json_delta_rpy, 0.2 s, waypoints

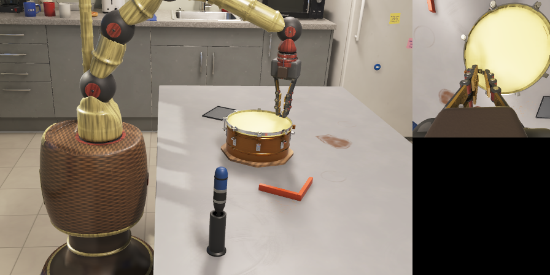R 674 -117 160, 1 0 -100, -87 49 -1, 14. Base. Camera 264 -1623 694, 9 92 -39, 100 -8 3

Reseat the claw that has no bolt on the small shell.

{"arm": {"position": {"x": -16.8, "y": 4.2, "z": -3.9}, "rotation": {"roll": 0.3, "pitch": 0.1, "yaw": 14.1}, "grip": 0.00}}
